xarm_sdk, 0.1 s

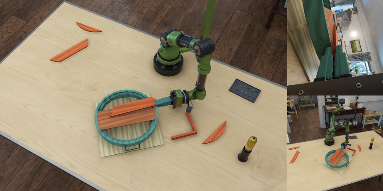R 285 -151 80, 0 -100 0, -1 0 100, 7. Camera 1132 -463 1468, -54 15 -83, 28 96 -1
arm.set_servo_cartesian([285.4, -151.2, 80.3, 89.9, -0.3, -0.2])
arm.set_gripper_position(65)

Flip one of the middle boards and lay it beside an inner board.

arm.set_servo_cartesian([285.4, -151.2, 83.8, 89.8, -0.5, -0.2])
arm.set_gripper_position(0)
